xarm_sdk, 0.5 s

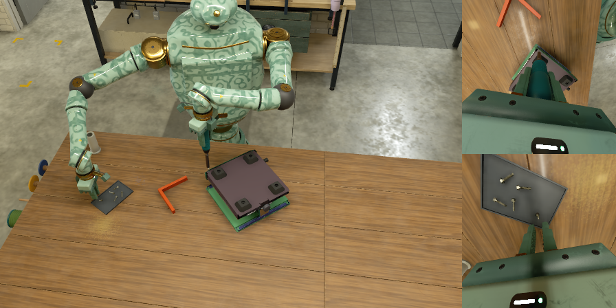R 440 -528 46, 1 0 -100, 99 -16 1, 15. L 419 -68 279, 1 0 -100, -77 64 -1, 31. Base. Camera 1527 -39 1385, -68 4 -73, 9 100 -3
right.set_servo_cartesian([440.0, -528.4, 46.0, 179.6, 0.0, 80.6])
right.set_gripper_position(113)
left.set_servo_cartesian([418.6, -67.7, 279.0, -179.6, 0.1, -129.7])
left.set_gripper_position(243)
base.move(0.0, 0.0, 0.0)

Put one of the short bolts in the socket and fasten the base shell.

right.set_servo_cartesian([439.9, -528.3, 46.1, 179.6, 0.0, 80.6])
left.set_servo_cartesian([420.2, -65.6, 262.9, -179.6, 0.1, -129.7])
left.set_gripper_position(165)
